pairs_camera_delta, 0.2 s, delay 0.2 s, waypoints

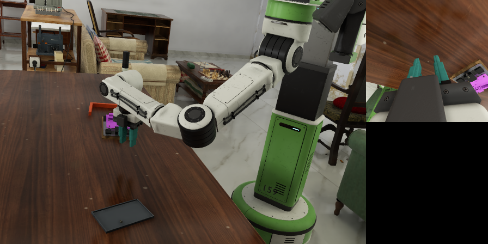R -197 67 1279, -8 88 46, -88 -28 38, 32. Base. Camera 629, 13 -92 -36

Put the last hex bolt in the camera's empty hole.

position x=+4 y=+20 z=-50 rotation rx=+5.6 ry=-6.1 rz=-4.7 | base forward=+0 left=-1 turn_left=+0.0
